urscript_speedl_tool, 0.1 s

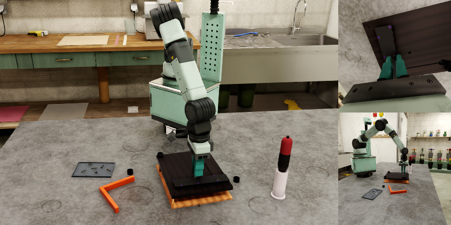R 95 621 924, 0 100 1, -21 -1 98, 14. Camera 712, 0 40 92, 100 0 0

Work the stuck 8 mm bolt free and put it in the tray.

speedl(in_tool([0.002, 0.005, 0.034, 0.00, 0.00, 0.00]), a=5)
rq_move(217)
